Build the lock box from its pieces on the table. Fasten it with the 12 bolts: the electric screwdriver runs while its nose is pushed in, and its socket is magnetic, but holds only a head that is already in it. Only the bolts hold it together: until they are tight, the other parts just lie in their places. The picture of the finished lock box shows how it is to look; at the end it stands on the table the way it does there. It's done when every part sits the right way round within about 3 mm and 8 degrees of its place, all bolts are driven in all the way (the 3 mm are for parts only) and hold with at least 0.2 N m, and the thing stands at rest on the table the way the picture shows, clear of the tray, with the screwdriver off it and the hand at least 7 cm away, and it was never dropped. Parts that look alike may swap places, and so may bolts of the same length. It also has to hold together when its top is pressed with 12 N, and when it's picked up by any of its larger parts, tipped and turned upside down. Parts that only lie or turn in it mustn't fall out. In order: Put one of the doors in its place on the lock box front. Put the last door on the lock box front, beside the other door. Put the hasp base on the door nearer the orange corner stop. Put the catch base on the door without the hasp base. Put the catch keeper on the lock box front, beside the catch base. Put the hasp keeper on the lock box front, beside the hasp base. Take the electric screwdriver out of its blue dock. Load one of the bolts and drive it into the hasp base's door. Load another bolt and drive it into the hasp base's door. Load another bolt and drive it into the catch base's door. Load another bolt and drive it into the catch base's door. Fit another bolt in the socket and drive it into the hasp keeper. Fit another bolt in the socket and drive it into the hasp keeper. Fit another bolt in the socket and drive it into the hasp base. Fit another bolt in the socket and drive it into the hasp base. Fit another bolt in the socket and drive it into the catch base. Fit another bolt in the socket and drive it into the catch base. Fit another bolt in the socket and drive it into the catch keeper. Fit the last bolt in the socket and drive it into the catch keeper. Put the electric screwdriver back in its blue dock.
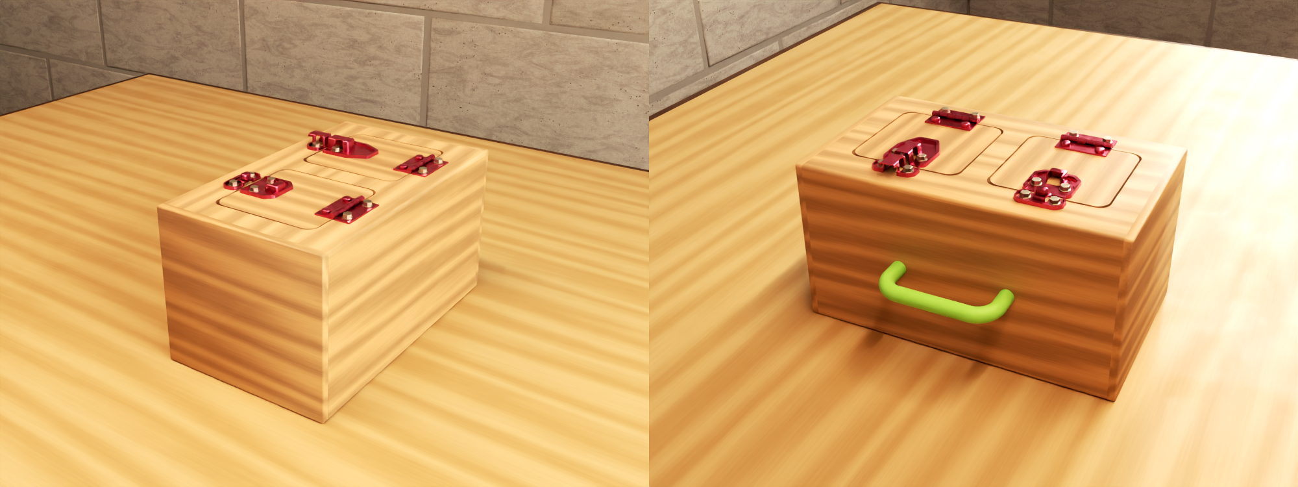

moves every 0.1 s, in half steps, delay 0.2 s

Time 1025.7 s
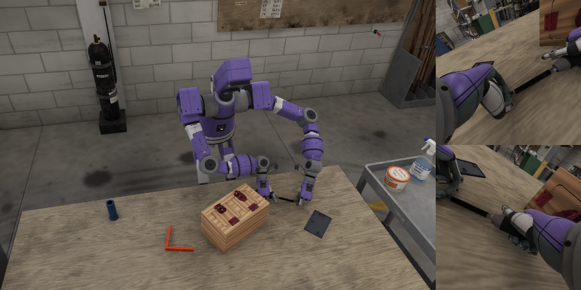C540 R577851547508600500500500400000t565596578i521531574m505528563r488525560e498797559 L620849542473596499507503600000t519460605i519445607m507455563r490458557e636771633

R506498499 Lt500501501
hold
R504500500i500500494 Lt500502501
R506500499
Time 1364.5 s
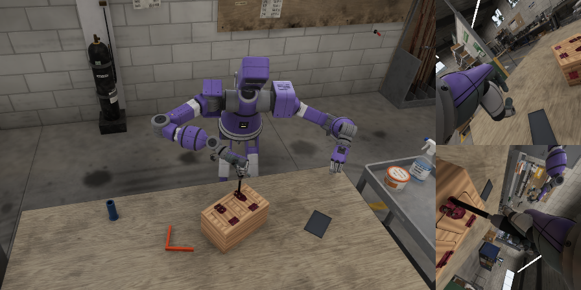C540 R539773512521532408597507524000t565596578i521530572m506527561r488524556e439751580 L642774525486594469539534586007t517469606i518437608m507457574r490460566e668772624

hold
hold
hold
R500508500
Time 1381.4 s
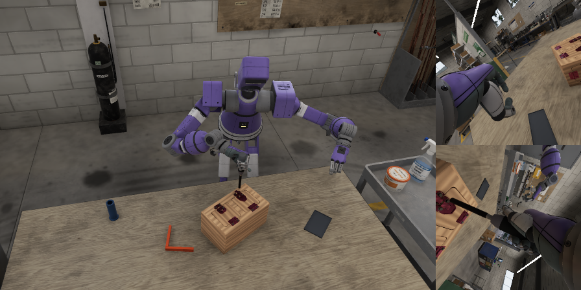C540 R539765512521533408597507525000t565596578i521530573m506527562r489524557e456787581 L642774525486594469539534586007t517469606i518437608m507457574r490460566e668772624

hold
hold
hold
hold
hold
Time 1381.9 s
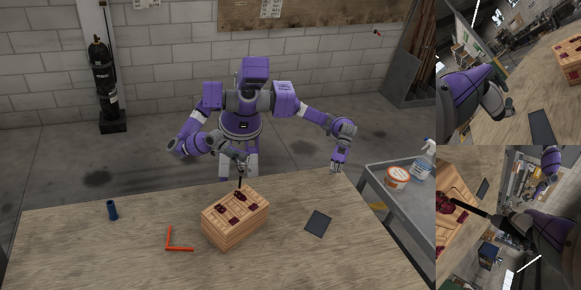C540 R539765512521532408597507524000t565596578i521530573m506527562r489524557e457788581 L642774525486594469539534586007t517469606i518437608m507457574r490460566e668772624

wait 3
R500498500
R500494500
R498490501
R498482501
R494476501
R481474498502502499500
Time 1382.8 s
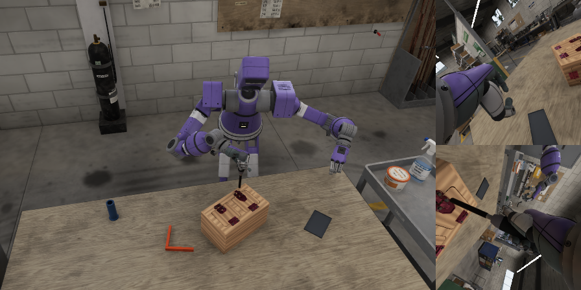C540 R539763512521532408597507524000t565596578i521530573m506527562r489524557e457787580 L642774525486594469539534586007t517469606i518437608m507457574r490460566e668772624

R465478496502506499500
R444486498500512500500
R428494501500516500500e461496536
R411500499503518501500
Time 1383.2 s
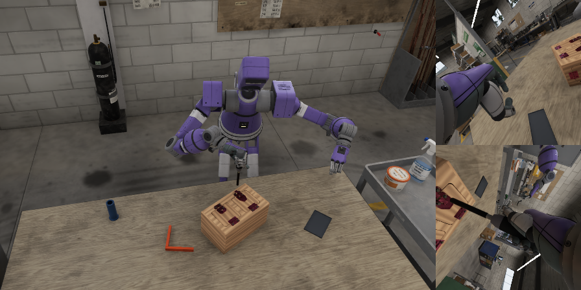C540 R533758511518532407598506521000t565596578i521530573m506527562r489524557e453784582 L642774525486594469539534586007t517469606i518437608m507457574r490460566e668772624

R403504496503520501500
R401506495500520500500
R402506497500520500500
R402506497501522502500e460486561
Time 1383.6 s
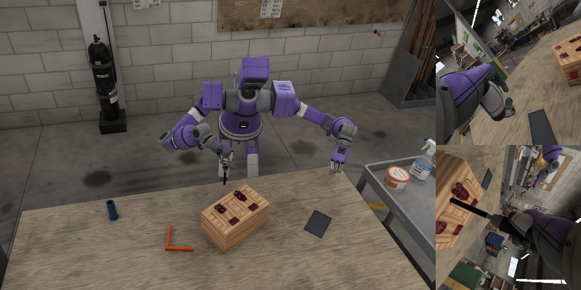C540 R513759510505533406600507507000t565596578i521530573m506527562r489524557e442782594 L642774525486594469539534586007t517469606i518437608m507457574r490460566e668772624

R401508495501522502500
R398510494502522499500
R396508495502522499500e473486557
R401506495500520500500
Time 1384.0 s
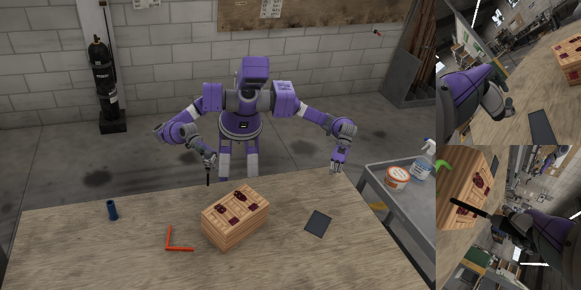C540 R491761510490533406599507492000t565596578i521530573m506527562r489524557e433778607 L642774525486594469539534586007t517469606i518437608m507457574r490460566e668772624

R400506494501522502500
R399506496503522501500e492500535
R402504497500522500500
R399506496500522500500
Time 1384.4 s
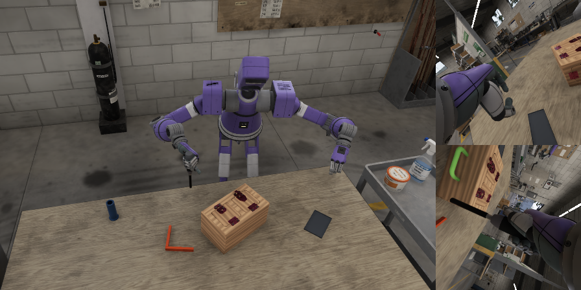C540 R468762508476533409597507477000t565596578i521530573m506527562r489524557e430777617 L642774525486594469539534586007t517469606i518437608m507457574r490460566e668772624

R397508497503522501500
R397508497502522499500
R398506494500522500500
R397508493500522500500
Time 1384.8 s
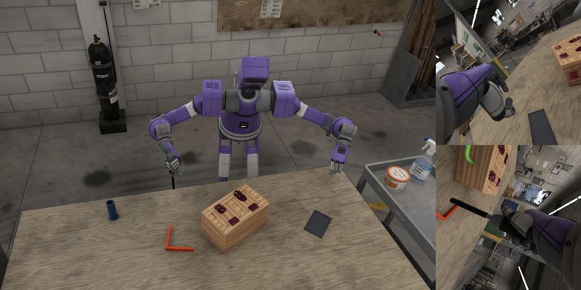C540 R446764508462533413592507462000t565596578i521530573m506527562r489524557e430778621 L642774525486594469539534586007t517469606i518437608m507457574r490460566e668772624

R400508494503522501500
R400508494503522501500
R398506494500522500500e498496492
R399506496500522500500
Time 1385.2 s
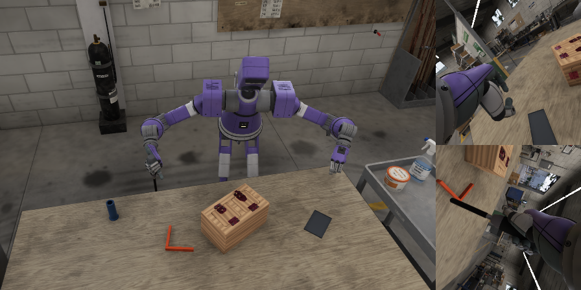C540 R423766507449533420585507448000t565596578i521530573m506527562r489524557e429777622 L642774525486594469539534586007t517469606i518437608m507457574r490460566e668772624

R403506496502522499500
R401504495500522500500
R399504496500522500500
R403506496500520500500
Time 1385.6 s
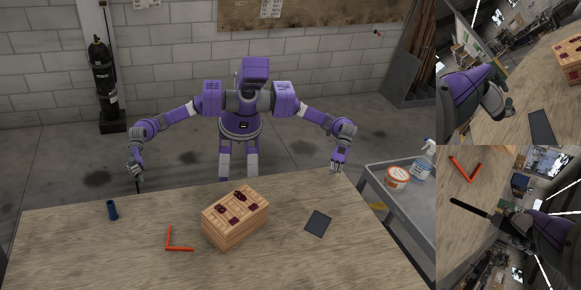C540 R401768506437533430576507435000t565596578i521530573m506527562r489524557e428774619 L642774525486594469539534586007t517469606i518437608m507457574r490460566e668772624

R404506494500520500500
R418506494502518499500
R434502495502514499500
R456500496500510500500
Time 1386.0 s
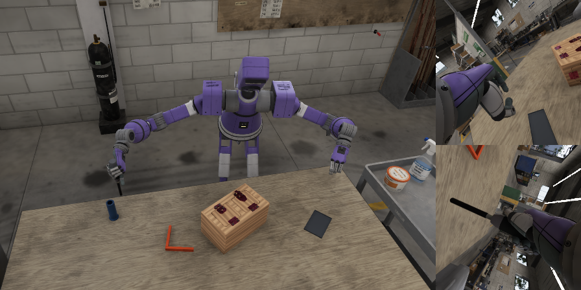C540 R379770505428533439566506425000t565596578i521530573m506527562r489524557e427769614 L642774525486594469539534586007t517469606i518437608m507457574r490460566e668772624

R472500497
R488500499500504500500
hold
hold
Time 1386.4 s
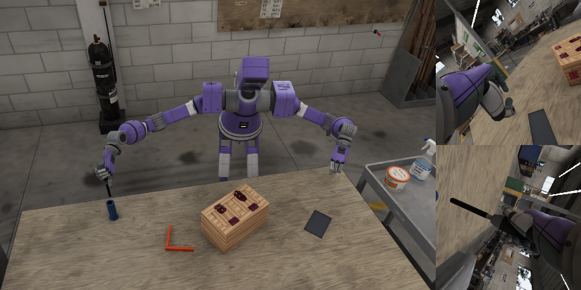C540 R370770504424533444561506421000t565596578i521530573m506527562r489524557e428768610 L642774525486594469539534586007t517469606i518437608m507457574r490460566e668772624

hold
hold
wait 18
R499504503
R497512504
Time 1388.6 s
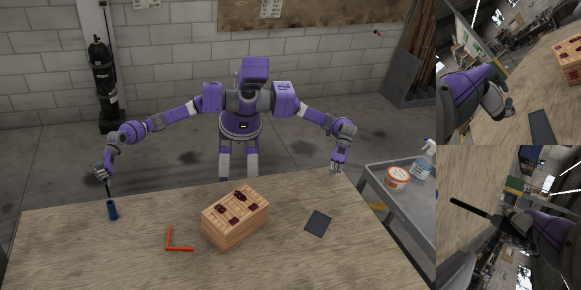C540 R370770504424533444560507421000t565596578i521530573m506527562r489524557e428768610 L642774525486594469539534586007t517469606i518437608m507457574r490460566e668772624

R495520504
R494526505501500497500
R492528506
R494526507502500499500
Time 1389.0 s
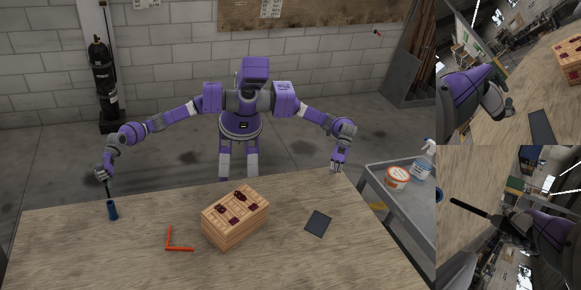C540 R369774505424533444561506421000t565596578i521530573m506527562r489524557e428770611 L642774525486594469539534586007t517469606i518437608m507457574r490460566e668772624

R496520506
R497512504
hold
hold
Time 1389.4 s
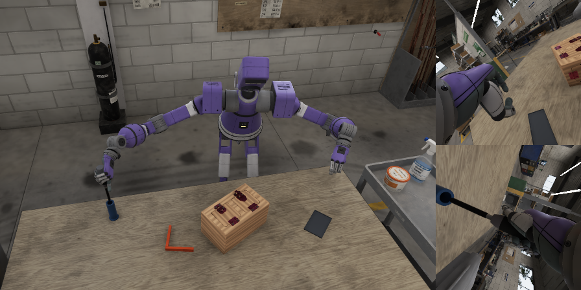C540 R368779506424534445561507421000t565596578i521530573m506527562r489524557e429771611 L642774525486594469539534586007t517469606i518437608m507457574r490460566e668772624

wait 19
R500500500
R502502499
R502506499
R500508500
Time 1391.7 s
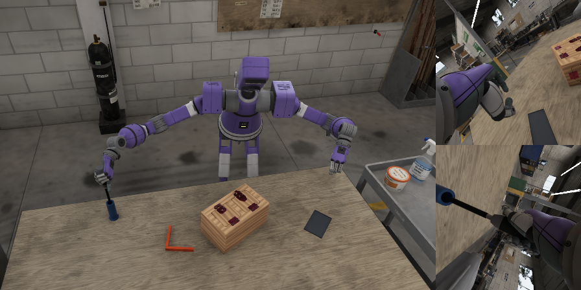C540 R368779506424534445561507421000t565596578i521530573m506527562r489524557e429772611 L642774525486594469539534586007t517469606i518437608m507457574r490460566e668772624

R500508500
R500508500
R501508502
R501508502
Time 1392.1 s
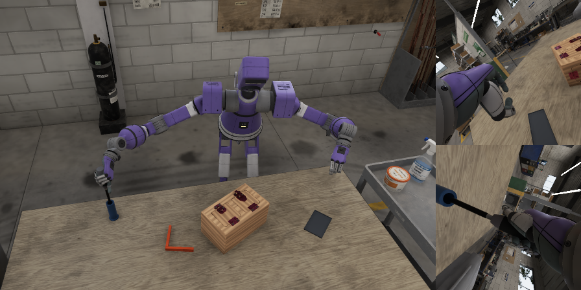C540 R368781506424534445561507421000t565596578i521530573m506527562r489524557e429772611 L642774525486594469539534586007t517469606i518437608m507457574r490460566e668772624

R500508500
R500508500
R502506499
R501504502
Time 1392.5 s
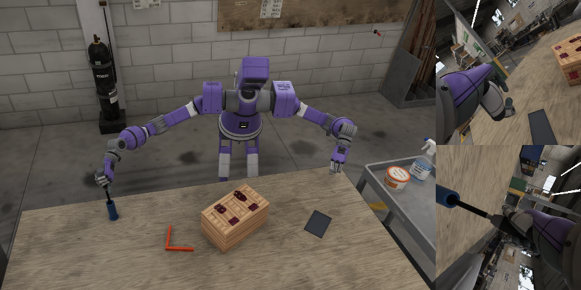C540 R368783506424534445561507421000t565596578i521530573m506527562r489524557e430773611 L642774525486594469539534586007t517469606i518437608m507457574r490460566e668772624

hold
R500498500
hold
hold
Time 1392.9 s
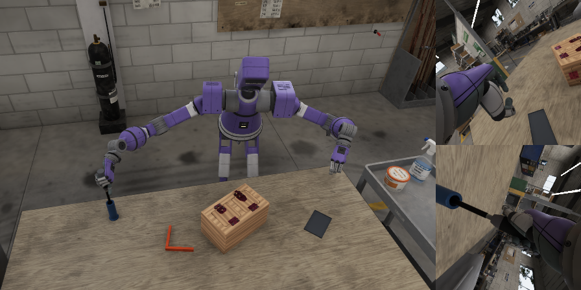C540 R368784506424534445561507421000t565596578i521530573m506527562r489524557e430774611 L642774525486594469539534586007t517469606i518437608m507457574r490460566e668772624

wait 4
R501504502
R501510502
R502522499
R502532499
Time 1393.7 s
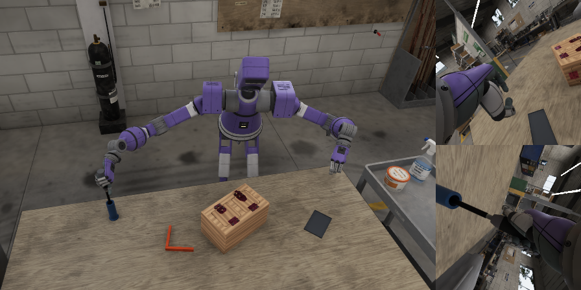C540 R368785506424534445561507421000t565596578i521530573m506527562r489524557e430774611 L642774525486594469539534586007t517469606i518437608m507457574r490460566e668772624

R501542502
R501544502
R501546502
R500546500
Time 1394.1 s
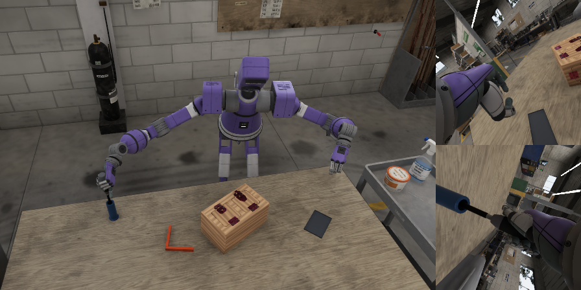C540 R368793506424534445561507421000t565596578i521530573m506527562r489524557e432778610 L642774525486594469539534586007t517469606i518437608m507457574r490460566e668772624

R500546500
R500542500
R500530500
R500518500
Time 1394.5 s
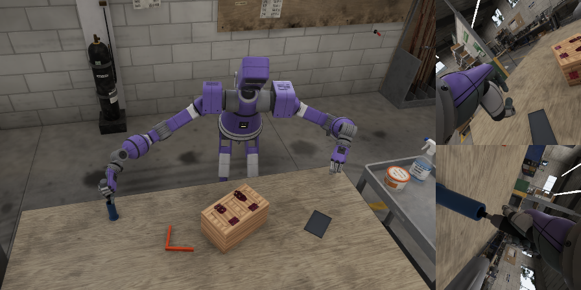C540 R368803506424533445561507421000t565596578i521530573m506527562r489524557e435782608 L642774525486594469539534586007t517469606i518437608m507457574r490460566e668772624

R501510502502500499500
hold
hold
R500498500
